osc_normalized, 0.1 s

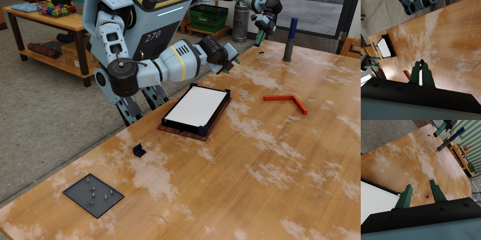R 483 -7 147, 0 82 -57, 51 49 70, 46. L 419 386 118, 0 -67 -74, 35 69 -63, 8. Base. Camera 1006 -1058 645, -50 67 -55, 80 59 0

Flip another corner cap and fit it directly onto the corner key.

[-0.026, 0.042, 0.026, 0.110, 0.002, -0.001, 0.17, 0.013, -0.108, 0.028, -0.089, -0.050, -0.050, 0.90, 0.000, 0.000, 0.000]
